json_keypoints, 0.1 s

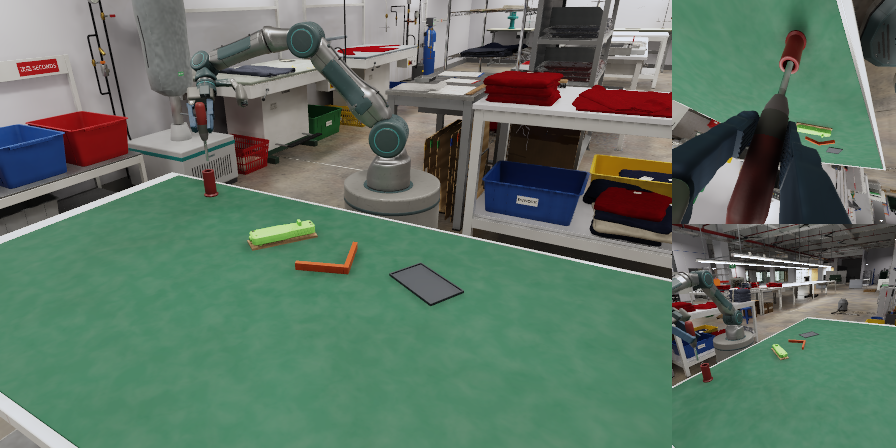R 361 -500 227, 54 46 -71, -65 76 0, 32. Base. Camera 1442 656 588, -77 -48 -43, -52 86 -2
{"arm": {"points": [296.4, -554.9, 311.7, 378.0, -520.1, 226.9, 344.4, -480.5, 226.7]}, "base": [0.0, 0.0, 0.000]}

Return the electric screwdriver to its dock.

{"arm": {"points": [301.6, -550.9, 307.7, 379.3, -511.4, 222.9, 353.7, -481.3, 222.7]}}
